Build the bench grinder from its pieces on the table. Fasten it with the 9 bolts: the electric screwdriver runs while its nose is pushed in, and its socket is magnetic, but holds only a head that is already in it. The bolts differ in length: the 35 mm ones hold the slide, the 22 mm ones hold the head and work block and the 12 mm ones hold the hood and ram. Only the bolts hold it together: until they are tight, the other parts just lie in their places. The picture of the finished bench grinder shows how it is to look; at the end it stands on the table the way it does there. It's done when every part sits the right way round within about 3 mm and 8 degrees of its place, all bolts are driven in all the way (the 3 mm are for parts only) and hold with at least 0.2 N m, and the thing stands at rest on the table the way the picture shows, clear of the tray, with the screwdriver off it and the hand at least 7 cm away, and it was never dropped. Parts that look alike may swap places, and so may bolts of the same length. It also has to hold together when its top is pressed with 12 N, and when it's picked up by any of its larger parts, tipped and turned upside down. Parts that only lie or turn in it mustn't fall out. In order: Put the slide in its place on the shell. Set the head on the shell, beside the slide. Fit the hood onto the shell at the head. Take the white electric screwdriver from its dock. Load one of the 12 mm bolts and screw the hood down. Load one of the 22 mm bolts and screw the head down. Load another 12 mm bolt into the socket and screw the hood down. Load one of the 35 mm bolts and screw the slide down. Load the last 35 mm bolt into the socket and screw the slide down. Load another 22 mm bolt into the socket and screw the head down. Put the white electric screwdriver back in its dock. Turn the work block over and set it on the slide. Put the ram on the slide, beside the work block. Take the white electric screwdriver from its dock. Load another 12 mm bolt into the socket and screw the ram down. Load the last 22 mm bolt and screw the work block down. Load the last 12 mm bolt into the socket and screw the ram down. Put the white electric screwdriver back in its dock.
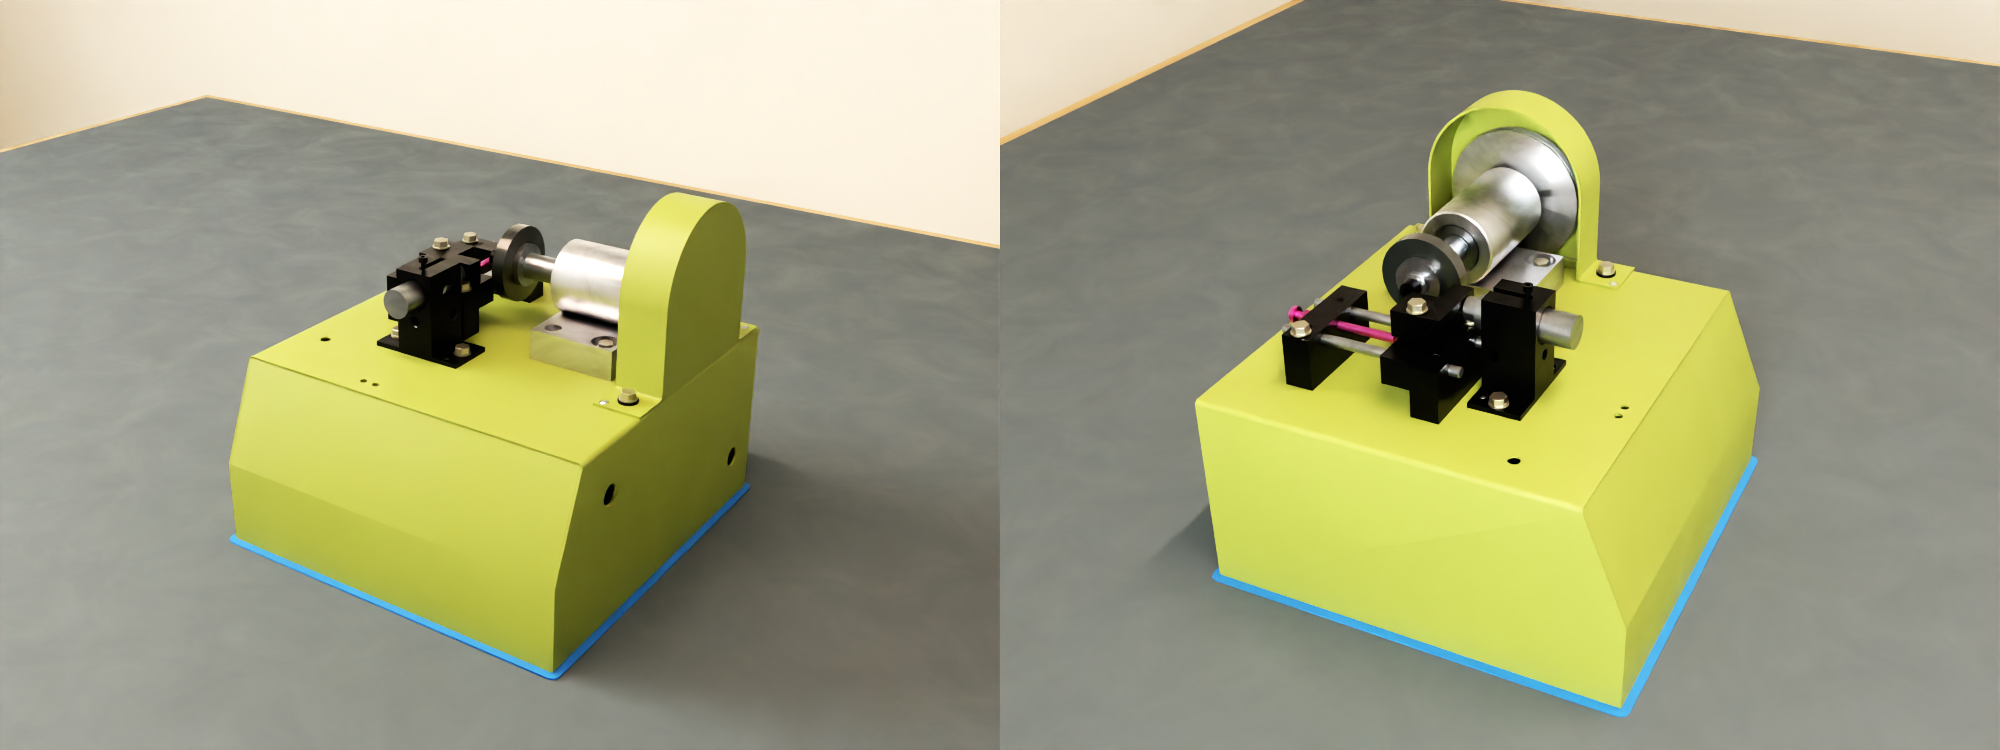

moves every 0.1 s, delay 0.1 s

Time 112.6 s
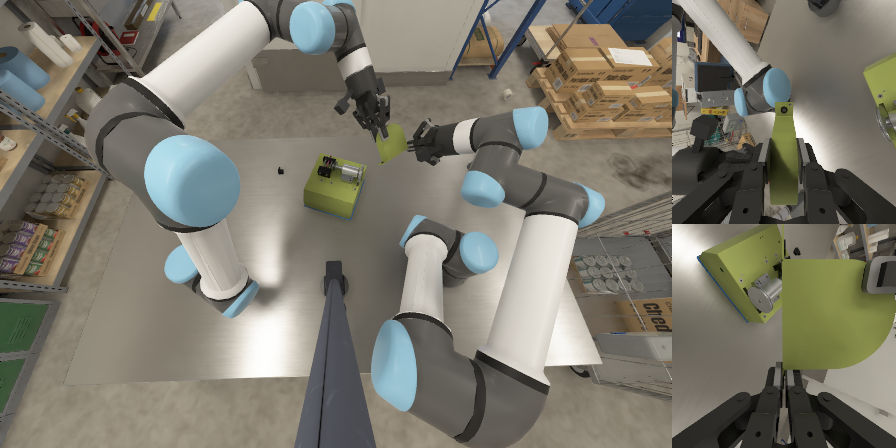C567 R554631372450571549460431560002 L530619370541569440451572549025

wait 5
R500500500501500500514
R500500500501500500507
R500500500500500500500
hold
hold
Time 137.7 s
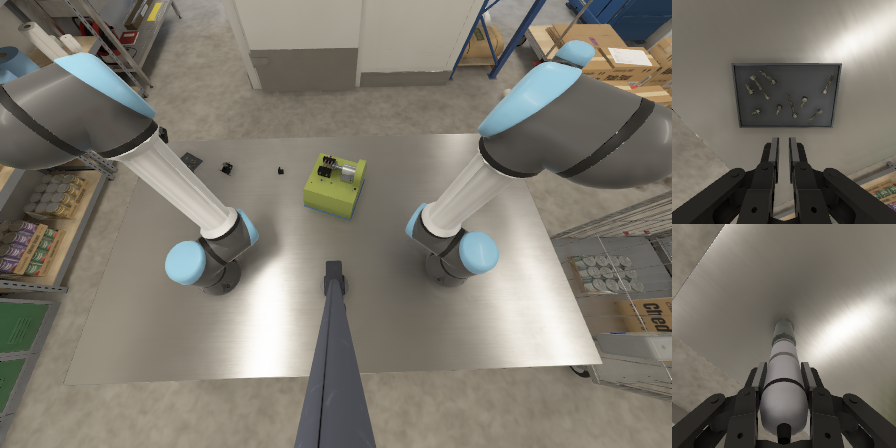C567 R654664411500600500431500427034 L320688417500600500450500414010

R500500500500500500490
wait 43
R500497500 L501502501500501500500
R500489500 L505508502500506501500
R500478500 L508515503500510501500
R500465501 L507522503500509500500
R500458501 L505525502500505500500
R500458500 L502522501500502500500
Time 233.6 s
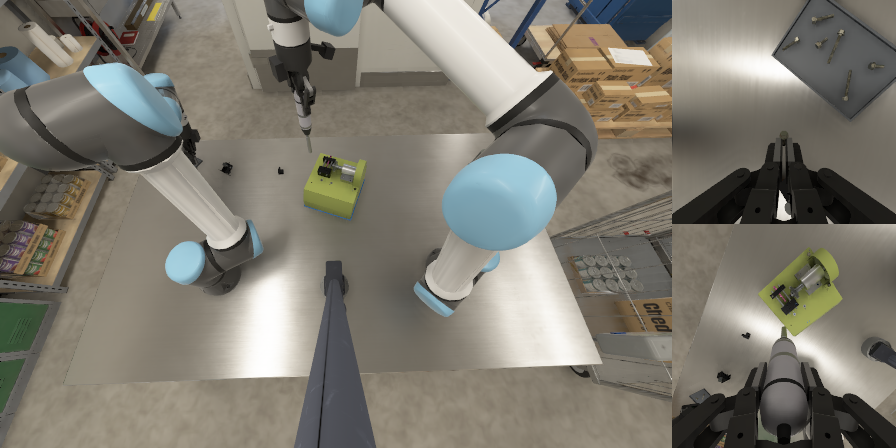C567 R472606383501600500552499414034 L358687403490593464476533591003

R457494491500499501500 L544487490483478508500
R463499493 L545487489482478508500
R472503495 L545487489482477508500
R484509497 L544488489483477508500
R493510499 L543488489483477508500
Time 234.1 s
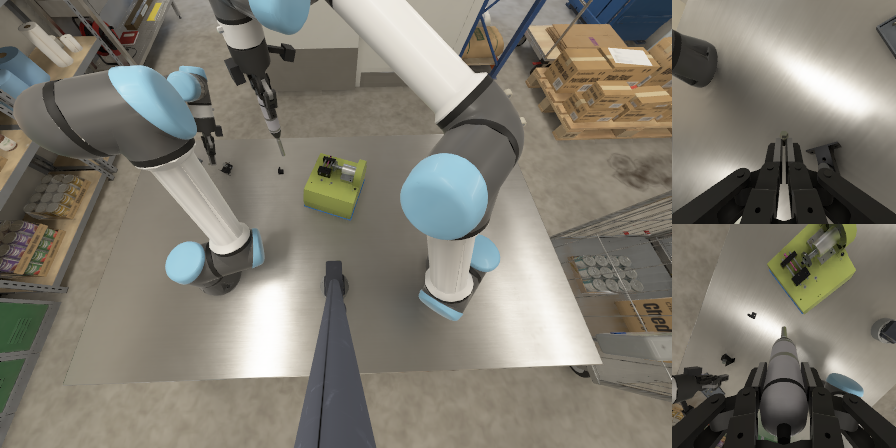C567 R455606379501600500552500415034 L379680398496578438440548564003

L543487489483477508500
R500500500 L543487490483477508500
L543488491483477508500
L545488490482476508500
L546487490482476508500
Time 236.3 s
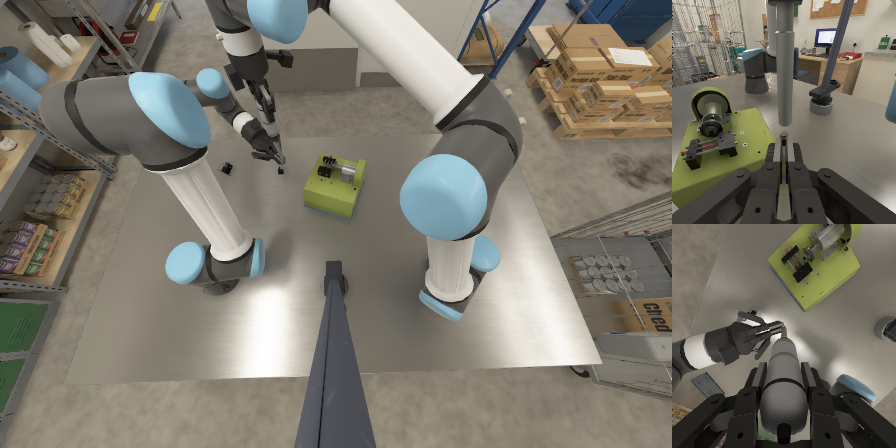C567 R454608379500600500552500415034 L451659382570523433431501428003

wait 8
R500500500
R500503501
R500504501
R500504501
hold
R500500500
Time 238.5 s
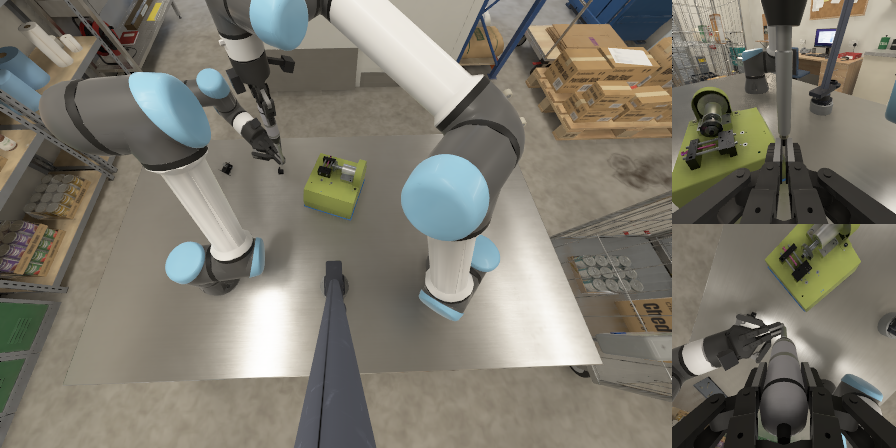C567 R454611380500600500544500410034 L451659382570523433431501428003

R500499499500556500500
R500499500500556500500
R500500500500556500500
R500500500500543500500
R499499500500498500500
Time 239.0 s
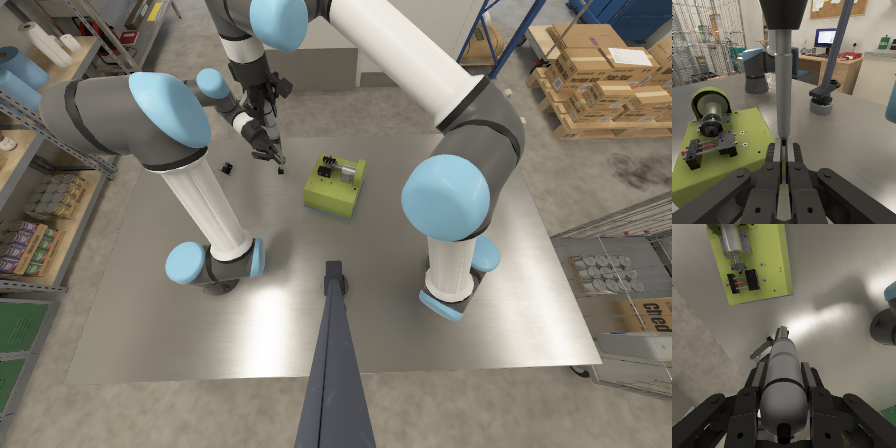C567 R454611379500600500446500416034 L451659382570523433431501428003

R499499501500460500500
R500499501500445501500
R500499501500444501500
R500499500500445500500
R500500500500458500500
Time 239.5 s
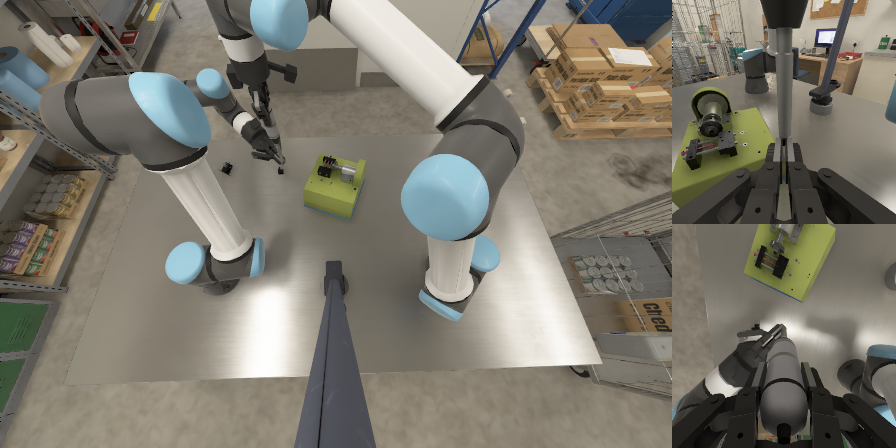C567 R453611380500600500530499405034 L451659382570523433431501428003

R501500500500500500500
R501500500500540500500
R501499499500555500500
R500499499500557500500
R500499499500556500500
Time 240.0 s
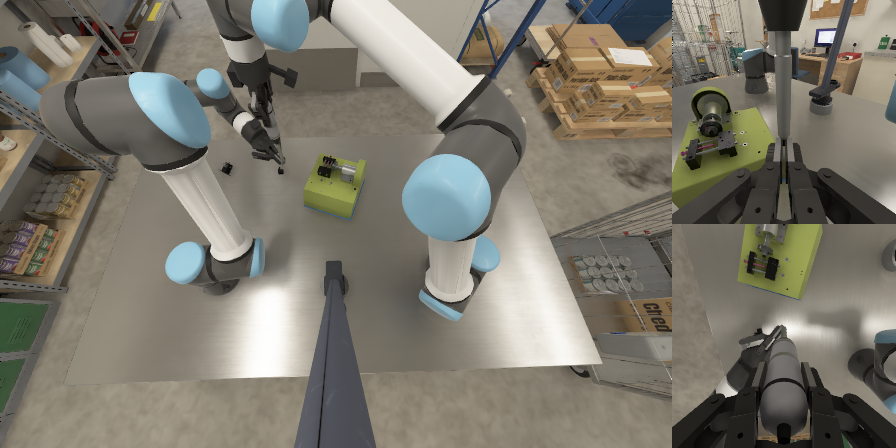C567 R454611380500600500483500402034 L451659381570523433431501428002

R500499500500541500500
R500499500500499500500
R499499500500461500500
R499499500500446500500
R499499500500444500500
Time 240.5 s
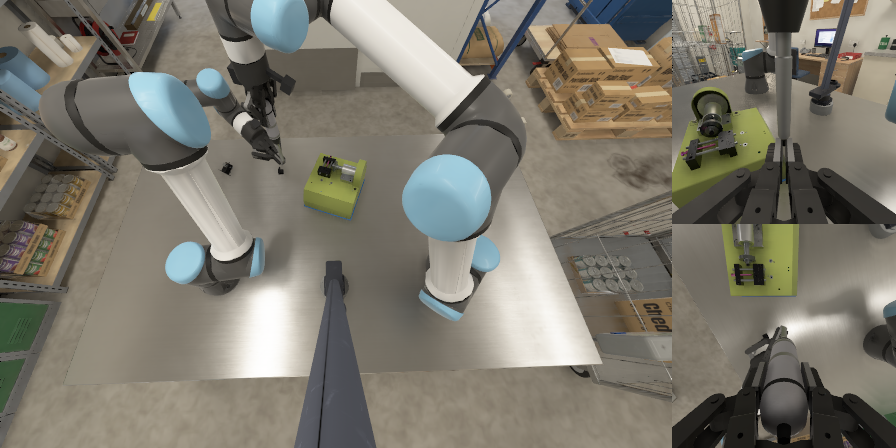C567 R454612379500600500487500401034 L451659381570523433431501428003

R499499501500443500500
R499499500499452500500
R500499500499478501500
R501499499500500501500
hold
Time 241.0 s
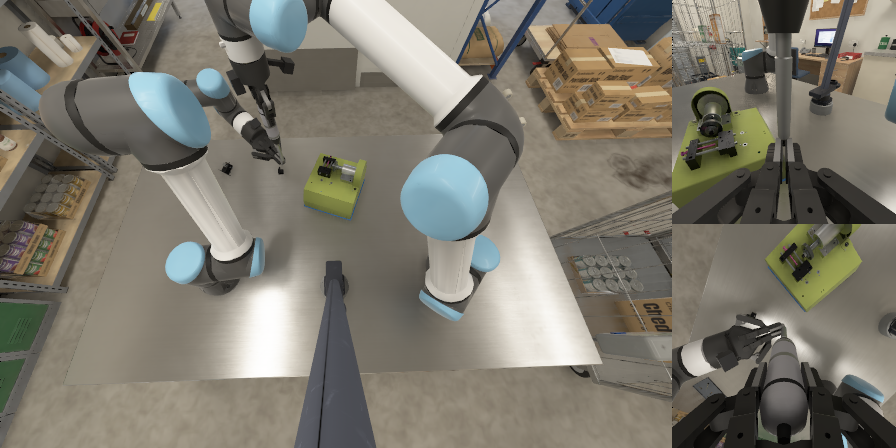C567 R453612380500600500547500412034 L451659381570523433431501428002

hold
hold
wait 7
L500501500500500500514
L500501500500500500511
L500500500
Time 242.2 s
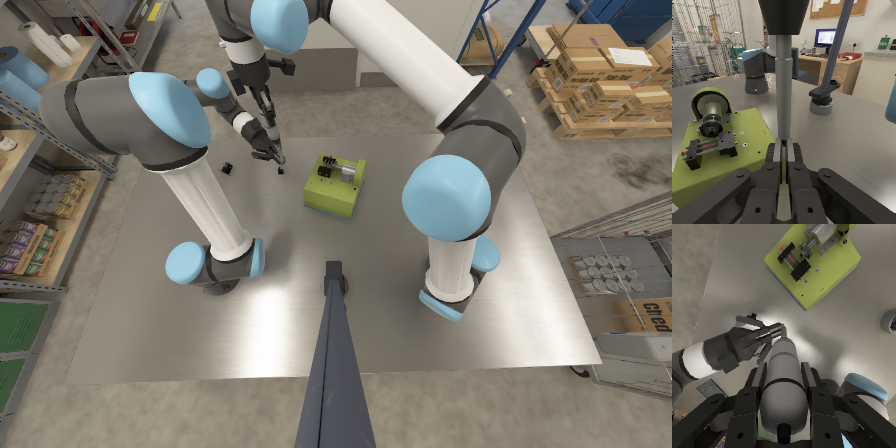C567 R453612379500600500546500411034 L451659382570523433431501428013

hold
hold
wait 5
R502498498
R505497496
R513494492
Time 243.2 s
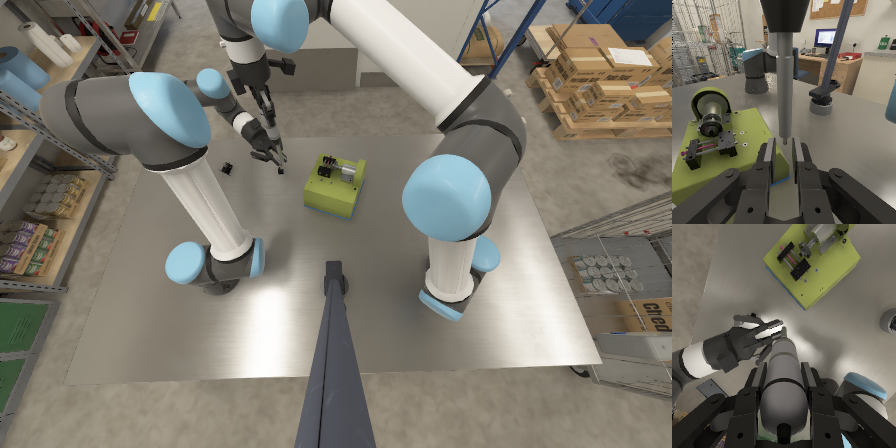C567 R454611379500600500546500411034 L451659382570523433431501428017

R523493489
R534494489500499500500
R544497491500498500500
R549498492500498500500
R551499492500498499500
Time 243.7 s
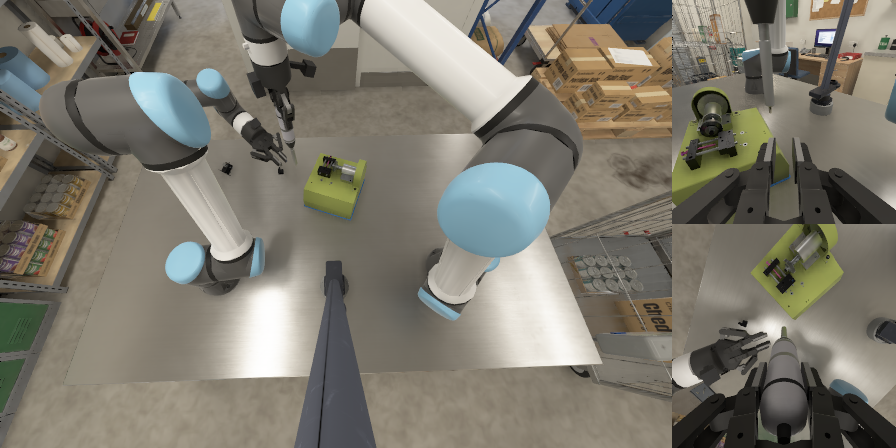C567 R468610374499600500547500412034 L451659382571523433431501428017

R551501493500498499500
R551502493500498499500
R550502493500498499500
R550502493
R549507493500499499500
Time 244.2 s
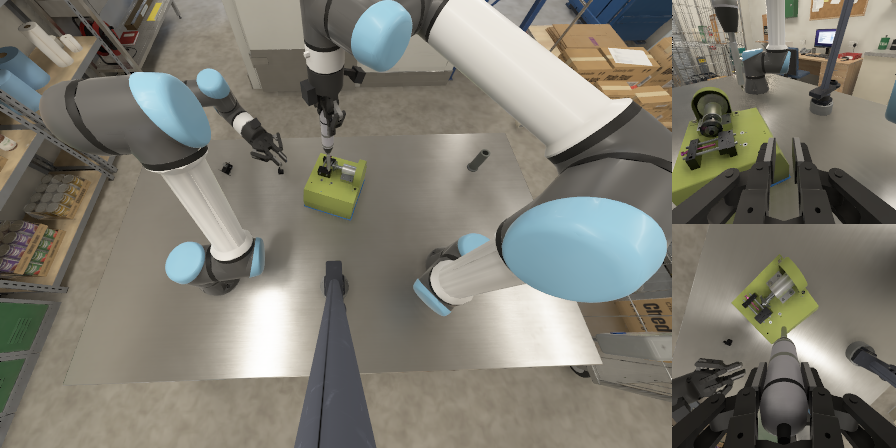C567 R496611370499600499551500414034 L451659382571523433431501428017

R545513494500498499500
R533523495
R519533497
R508536499
R502531500
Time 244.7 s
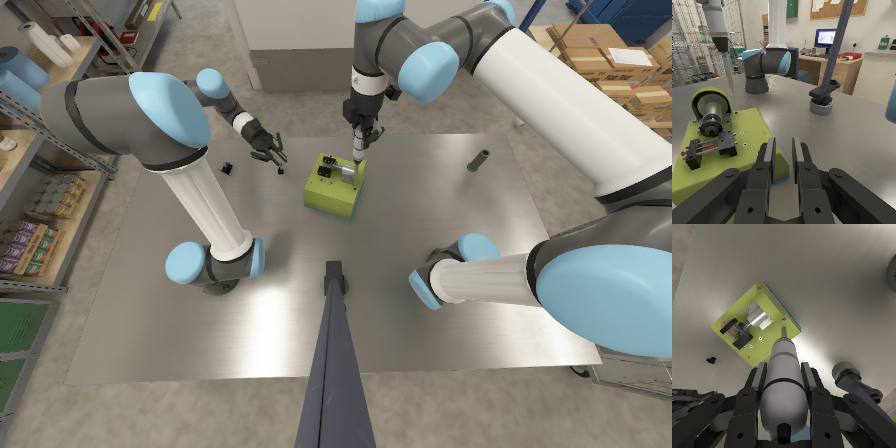C567 R517622367500600499552499415034 L451659382571523433431501428017

R500523501
R500517501
R500509501
R499503500
hold
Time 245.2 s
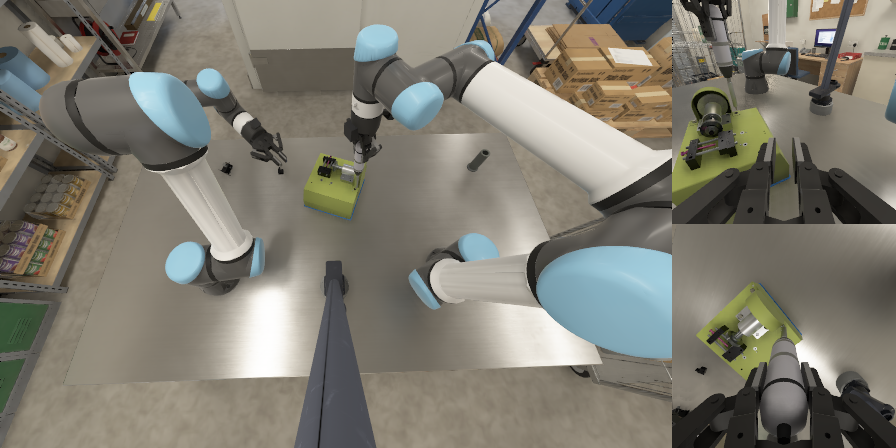C567 R518635367500600499552499415034 L451659382570523433431501428017

hold
hold
hold
hold
hold
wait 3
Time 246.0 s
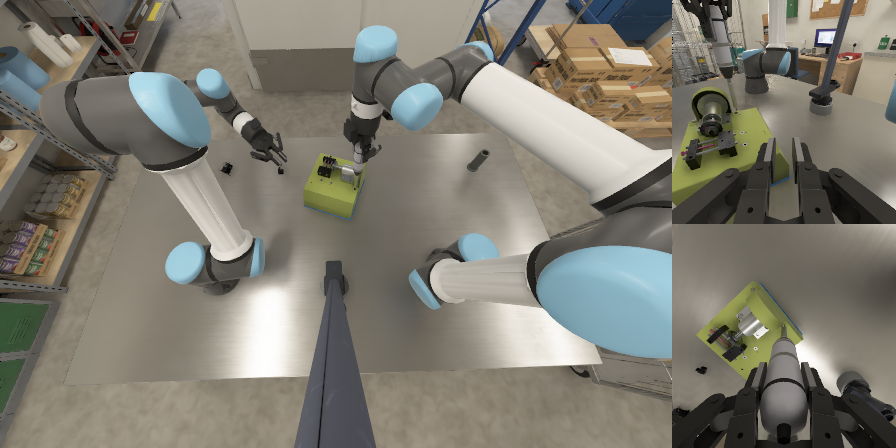C567 R517635367500600499552499415034 L451659382570523433431501428017

hold
hold
hold
hold
hold
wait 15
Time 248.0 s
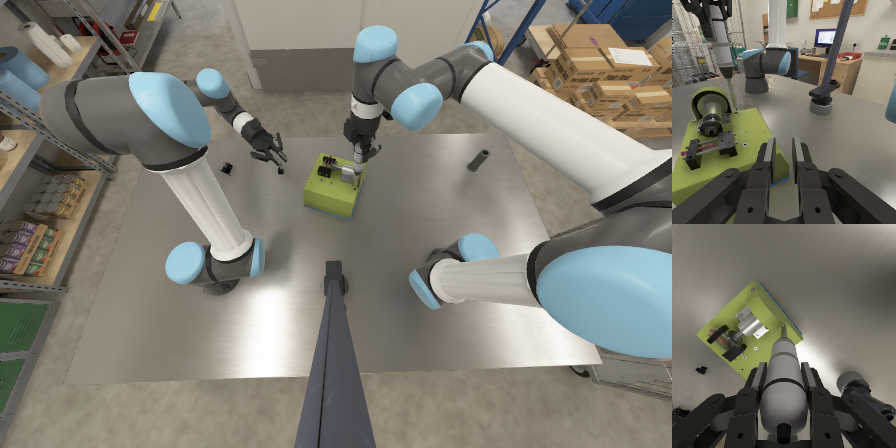C567 R517635367500600499552499415034 L451659382570523433431501428017

hold
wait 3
R500500501
hold
R501501502
R501501502
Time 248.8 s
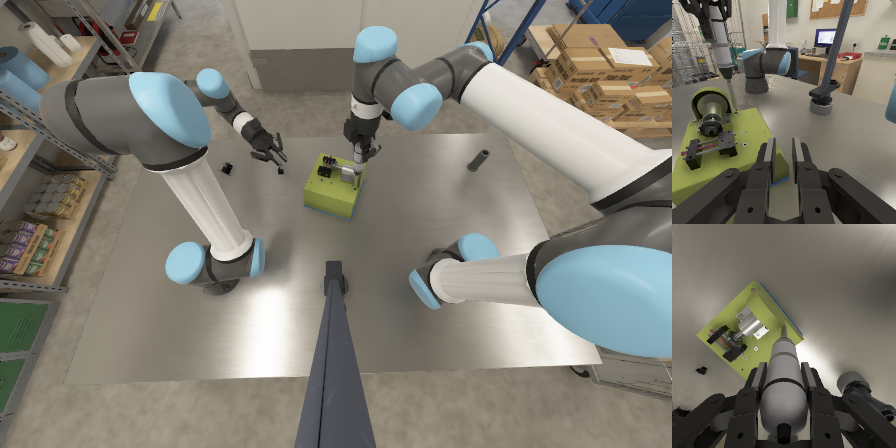C567 R517635367500600499552499415034 L451659382570523433431501428017

R500501501
R500501500
R500502500
R500502500
R500503500
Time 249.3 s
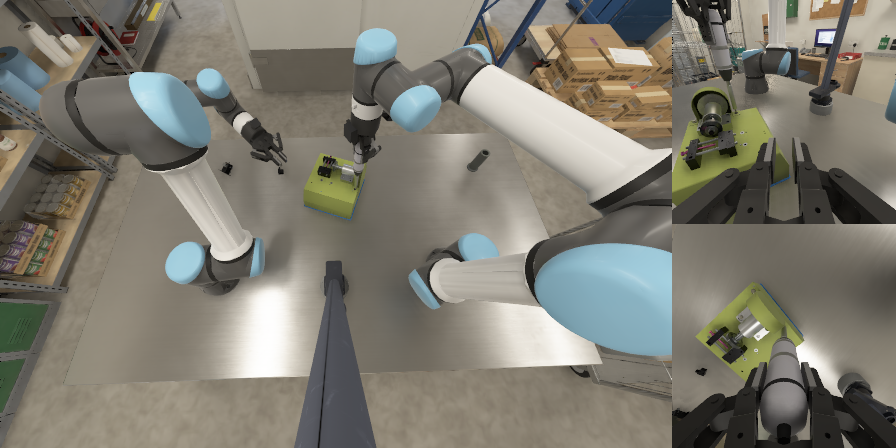C567 R518636368500600499552499415034 L451659382570523433431501428017

R500503500
R500503500
R500502500
R500501500
R500499500
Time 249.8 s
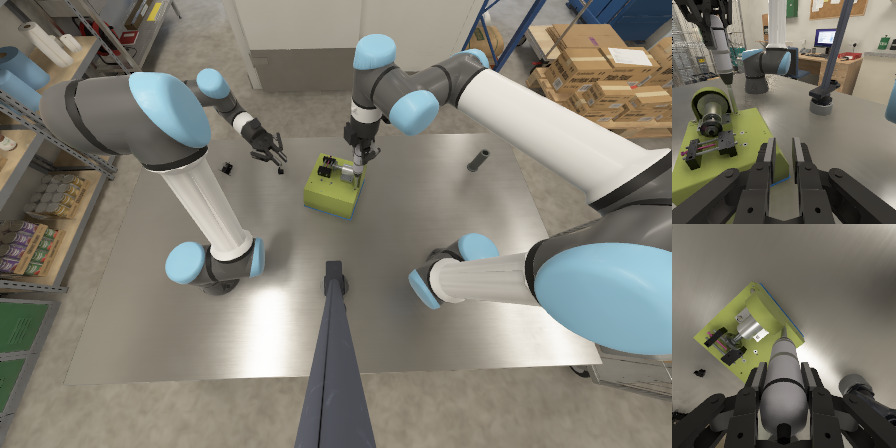C567 R518638368500600499552499415034 L451659382570523433431501428017

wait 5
R500500500
R500501500
R500503500
R500504500
hold
hold
R500503500
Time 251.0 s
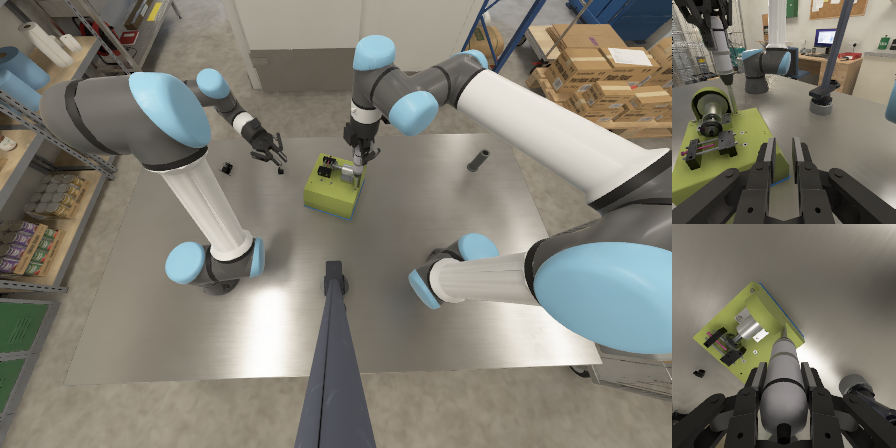C567 R517639368500600499552499415034 L451659382570523433431501428017

R500504500
hold
hold
hold
R500504500
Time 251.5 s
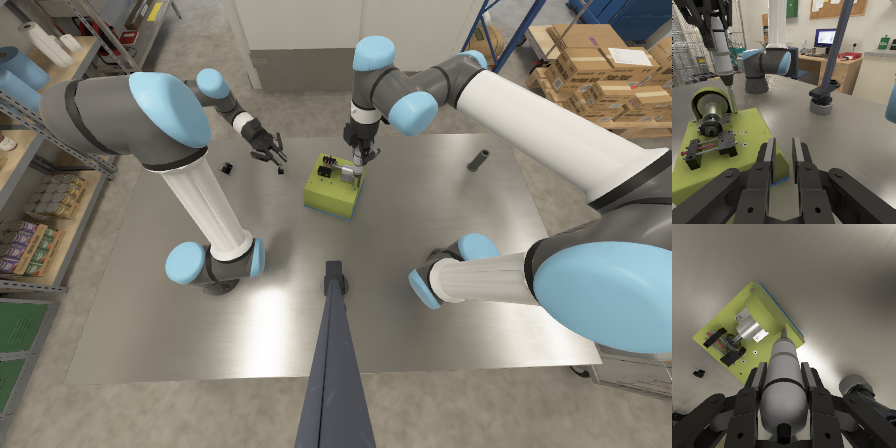C567 R517639368500600499552499415034 L451659382570523433431501428017

hold
hold
hold
R500504500
hold
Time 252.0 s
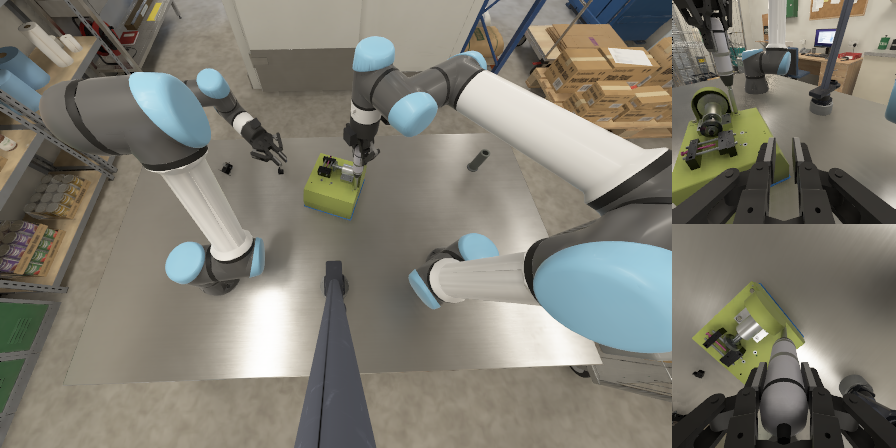C567 R517639368500600499552499415034 L451659382570523433431501428017

hold
hold
hold
R500504499
hold
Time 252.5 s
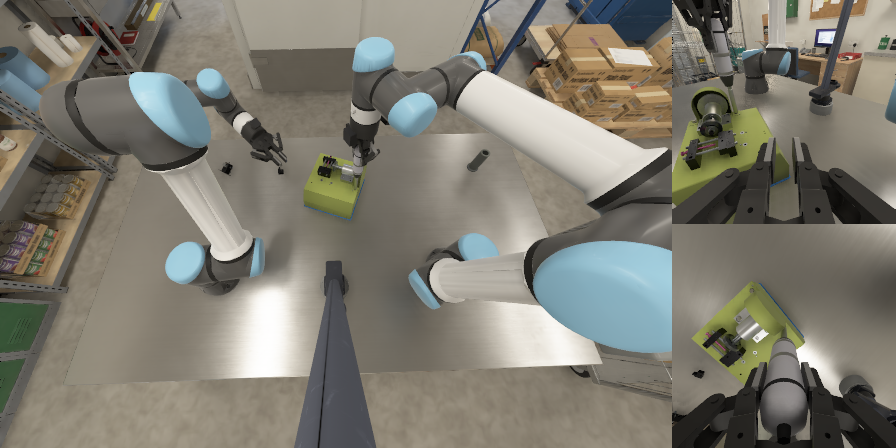C567 R517640368500600499552499415034 L451659382570523433431501428017

hold
hold
R500504500
hold
hold
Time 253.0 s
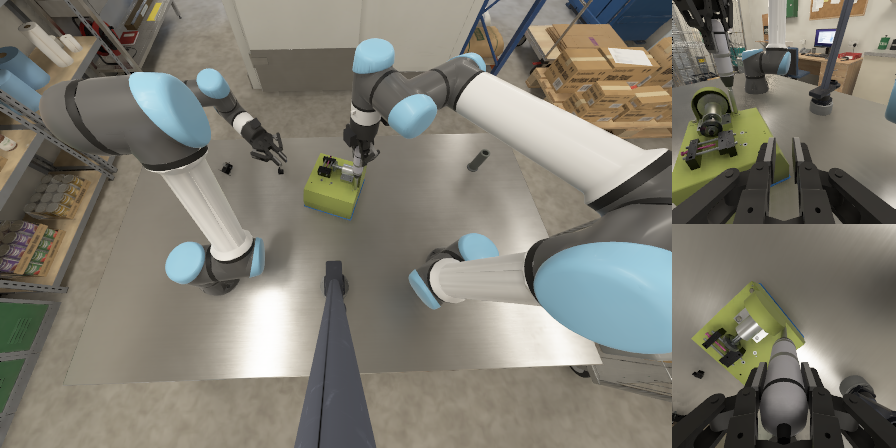C567 R517640368500600499552499415034 L451659382570523433431501428017

hold
hold
R500504500
hold
hold
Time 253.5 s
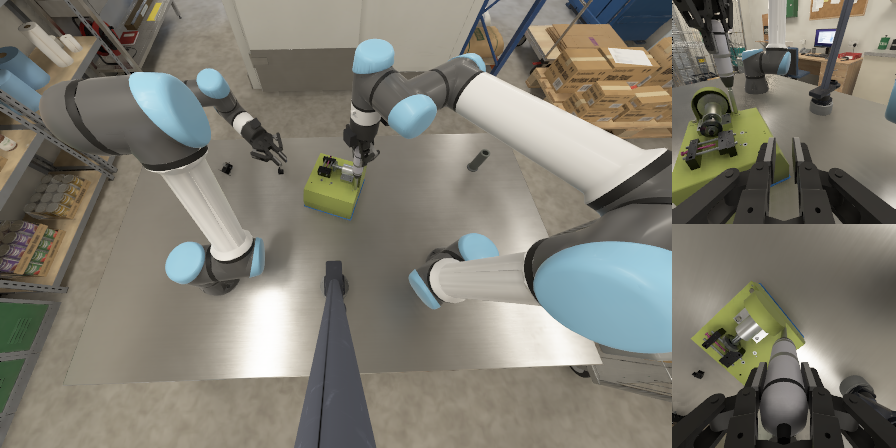C567 R517640368500600499552499415034 L451659382570523433431501428017

hold
hold
hold
R500504500
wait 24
R500502500
R501498499
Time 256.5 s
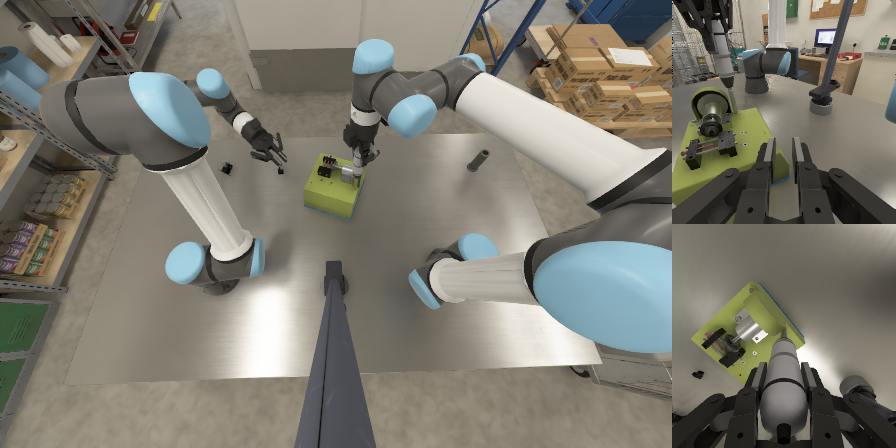C567 R517640368500600499552499415034 L451659382570523433431501428017

R501494499
R500490500
R500488500
hold
hold
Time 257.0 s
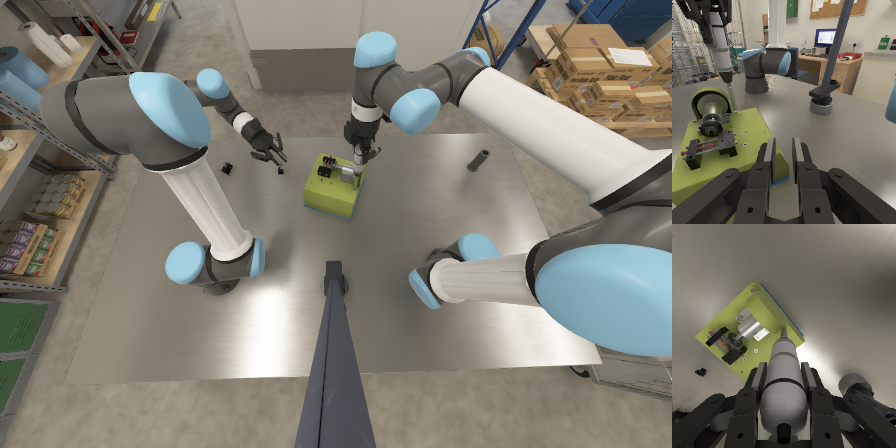C567 R518637368500600499552499415034 L451659382570523433431501428017

hold
hold
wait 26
R500495500 L495501501501499502493
R500486500 L486504504502497505500
R499476500 L474508509503496508500
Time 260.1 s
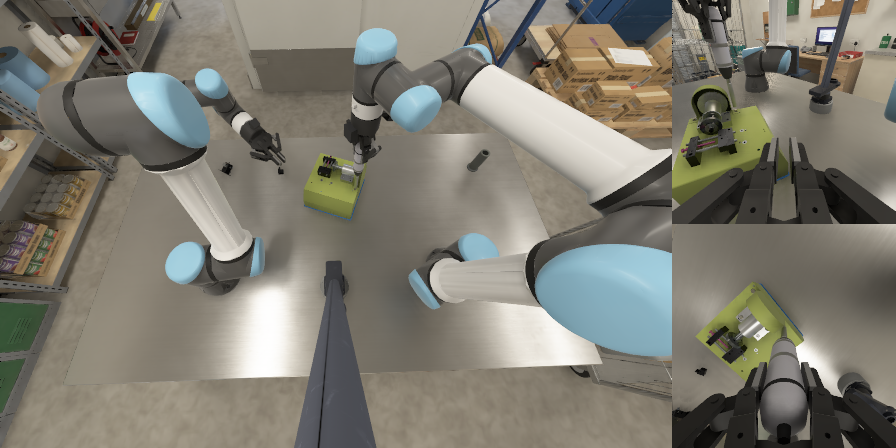C567 R518635368500600499552499415034 L450659382571525434432500427010

R500467500 L464511512504494512500
R500465500 L457513514505492514500
R500466501 L451514515506492516500
R499473501 L450514515506492517500
R500479500 L450514515506491517500
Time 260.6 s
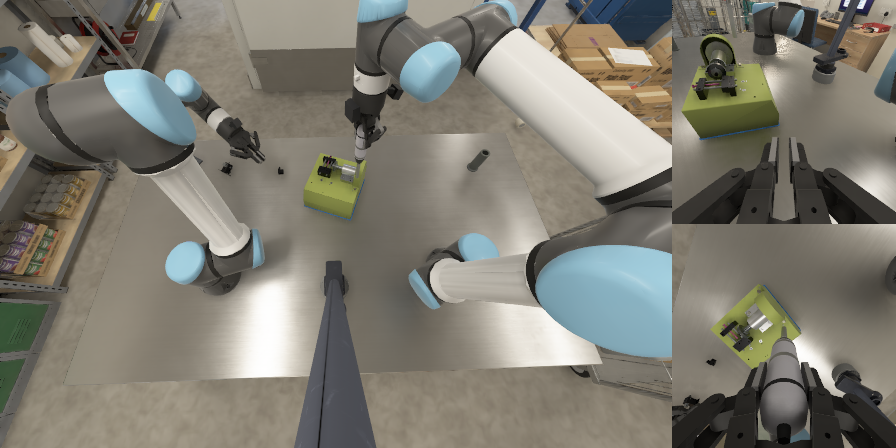C567 R518618368500600500552500415034 L427666389570547446443491418010

R500486500 L450515514506491517500
L450516514506492517500
L451515515506492517500
R500499500 L450515516506492518500
L451514515506492518500
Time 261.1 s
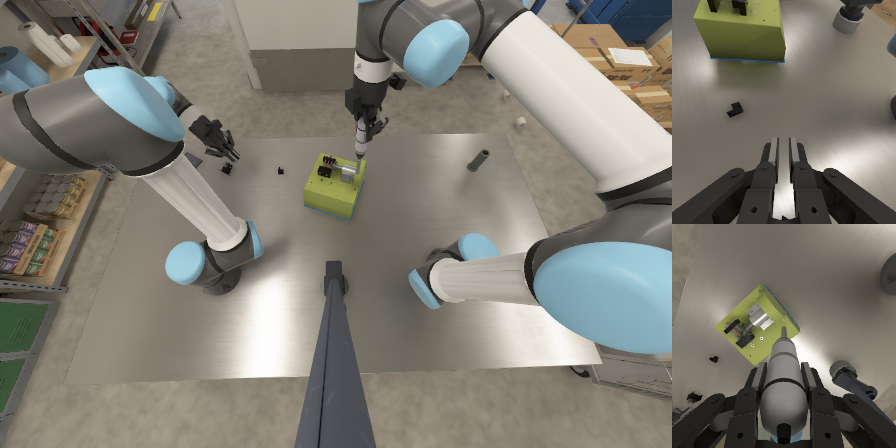C567 R518614368500600499552499415034 L397675398558574465463485408010

L450514515506491518500
L450514516506491517500
L450514515506492517500
L449514515506492518500
L450514515507492518500
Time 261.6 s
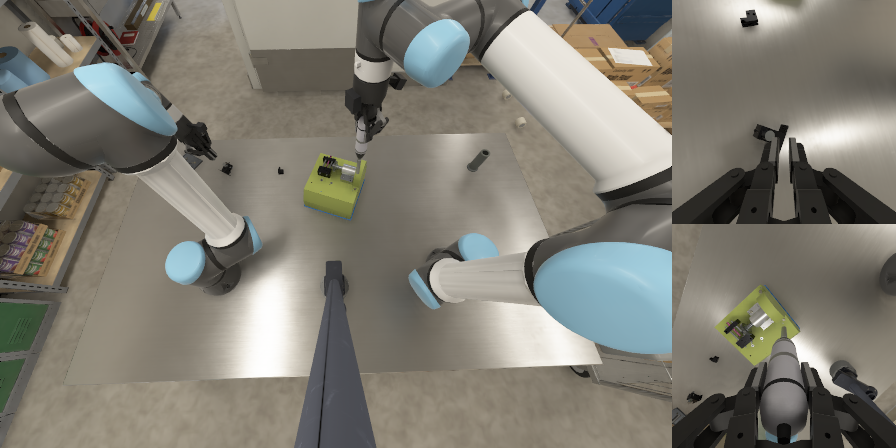C567 R518614368500600499552499415034 L372682406539590480482487403010

L450514515507492517500
L450513515506491517500
L451515515506492517500
L455517514506493516500
L462520512505493514500
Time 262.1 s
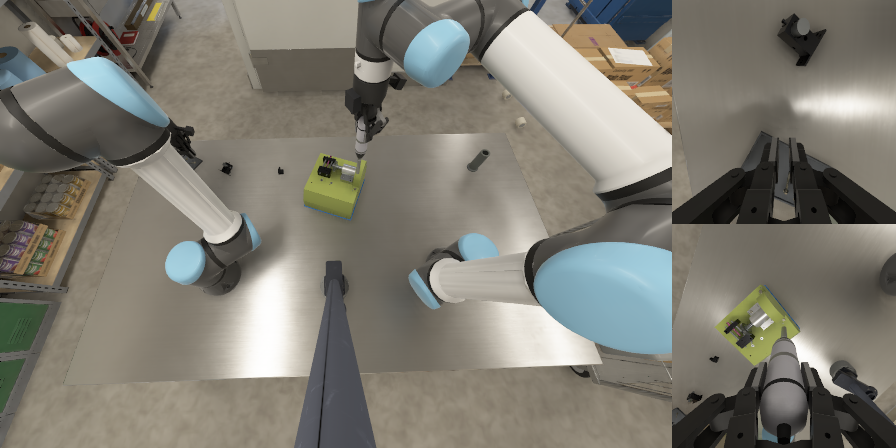C567 R518614368500600499552499415034 L345689414513599495500495400010

L473523509503495510500
L484523505502497507500
L493520502
L498514501
L500507500
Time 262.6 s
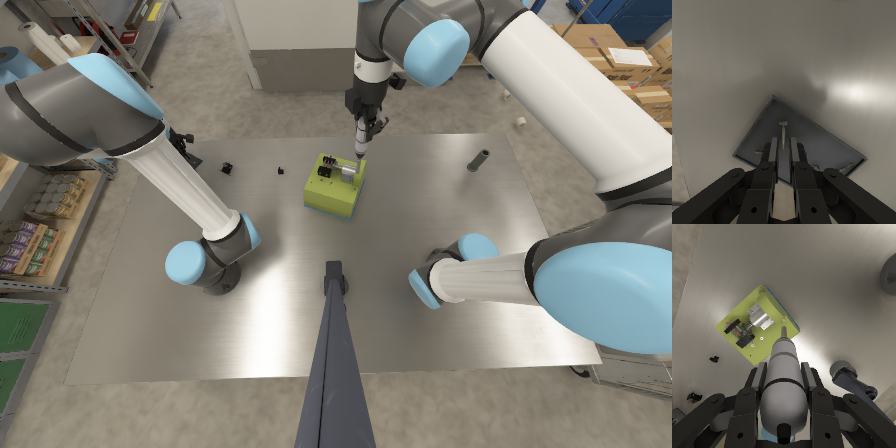C567 R518614368500600499552499415034 L334700417500600499507499400010

hold
hold
hold
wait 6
L501501501501500500500
L501503501502501500500
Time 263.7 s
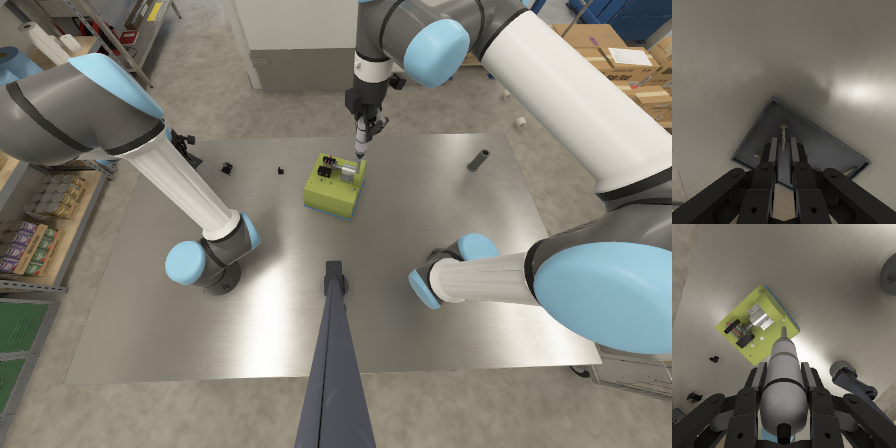C567 R518614368500600499552499415034 L334701418500600500507500400010

L501504500503501500500
L501503500503500500500
L501503500502500500500
L501504500
L500504500
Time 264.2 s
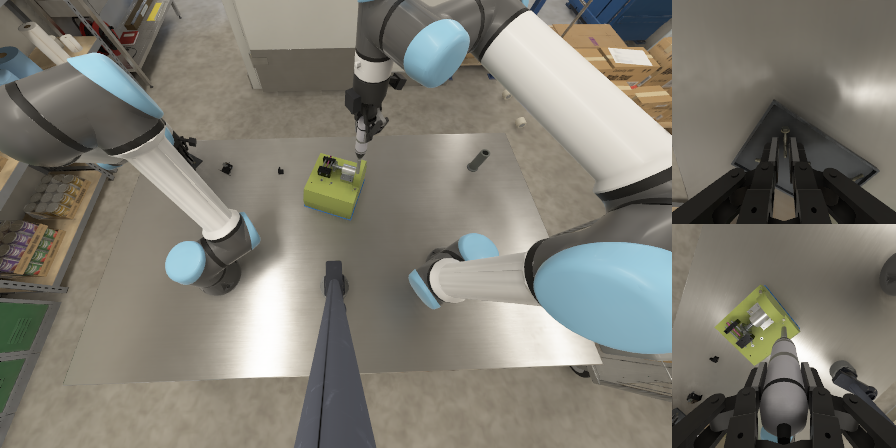C567 R518614368500600499552499415034 L335703418500600504506504400010

L500503500
L500503500
L500504500
L500504500
L500504500
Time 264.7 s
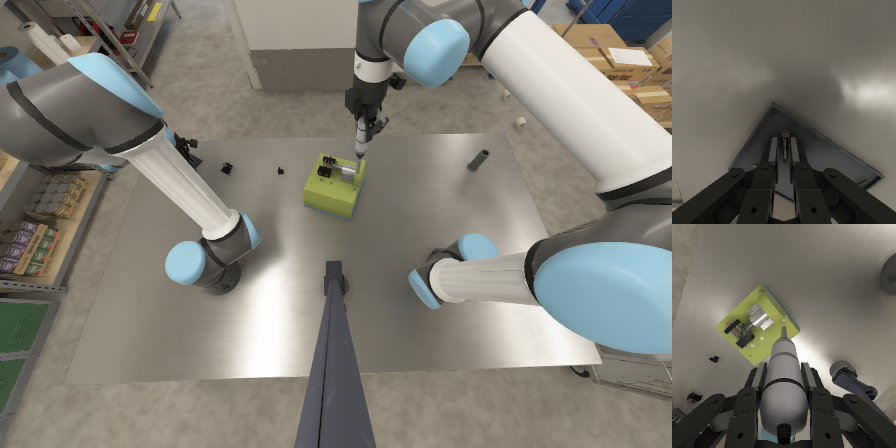C567 R518614368500600499552499415034 L335705418500600504506504400010

L500500500
hold
hold
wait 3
L500500500500500500490
hold
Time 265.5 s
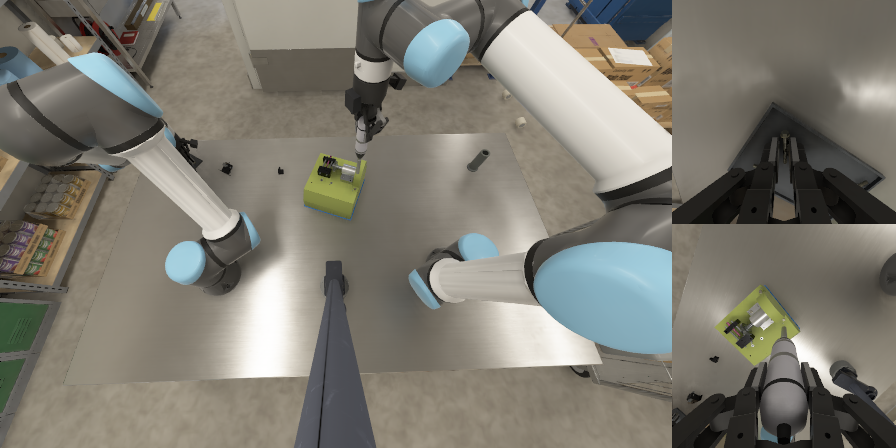C567 R518614368500600499552499415034 L335705418500600504506504400010

hold
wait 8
R499499500
R492497501 L501492499
R482495503 L502481499500500499500
R470494505 L513472496498502495500
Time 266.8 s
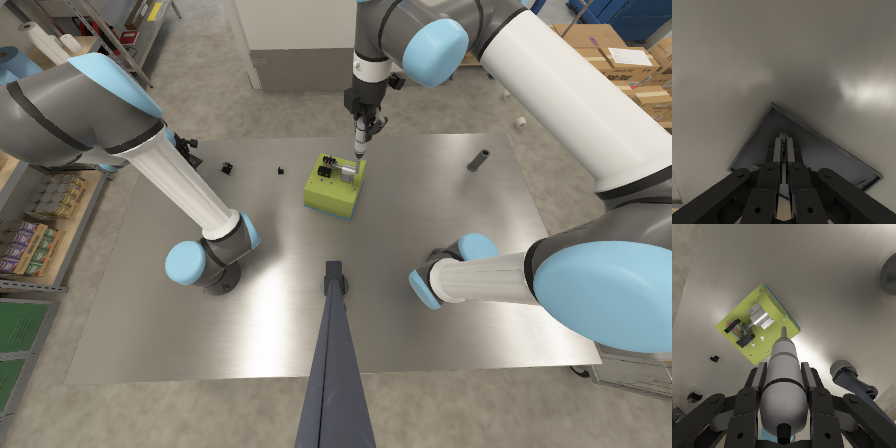C567 R516613368500600499552499415034 L335704417500600504506504400003

R460493507 L526469492496505491500
R454492508 L539472489495507487500
R452492508 L547479486493508483500
R449491509 L552482485492508481500
R450491509 L552484485492509480500
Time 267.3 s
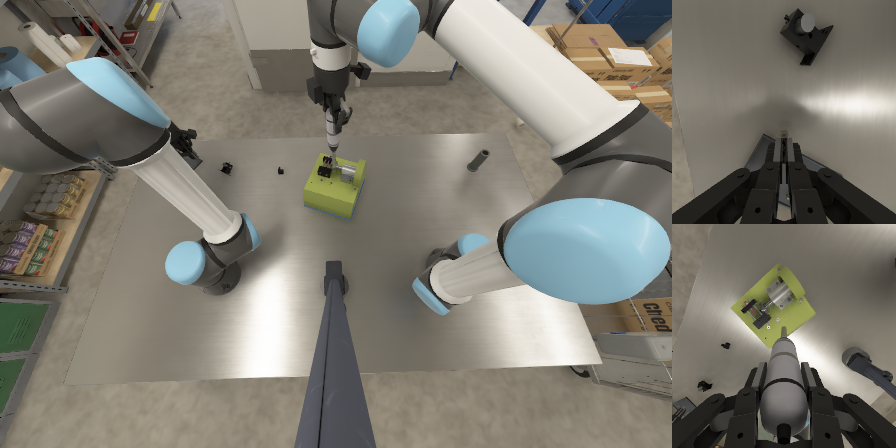C567 R495610372501600500552499415034 L351690413517598496497497400003

R451491509 L552486485492509480500
R451491509 L553485485492509480500
R453492508 L552484484493509481500
R456494507 L553484484493509480500
R464498507 L551484484492508480500
